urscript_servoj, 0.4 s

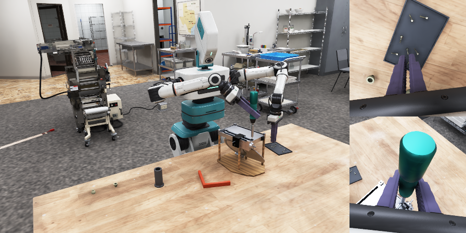R joints 100 41 -83 95 -91 54 13, 614 -61 319, 55 54 -63, 70 -71 1, 30. L joints 107 47 -124 105 -83 67 78, 448 243 45, 0 0 -100, 41 -91 0, 7. Torso joints 300. Base. Camera 1533 -942 768, -85 41 -34, 45 89 -5
servoj([1.7511, 0.7208, -1.4427, 1.6649, -1.5914, 0.9379, 0.2270]) # right
rq_move(194) # right
servoj([1.8680, 0.8119, -2.1587, 1.8325, -1.4543, 1.1655, 1.3571]) # left
rq_move(241) # left
set_torso([0.300])
set_base([0.000, 0.000, 0.0000])

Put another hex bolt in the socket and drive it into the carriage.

servoj([1.7568, 0.7161, -1.4382, 1.6581, -1.5818, 0.9491, 0.2231]) # right
rq_move(255) # right
servoj([1.8686, 0.8127, -2.1588, 1.8339, -1.4548, 1.1657, 1.3578]) # left
rq_move(238) # left
set_base([0.000, 0.000, 0.0004])
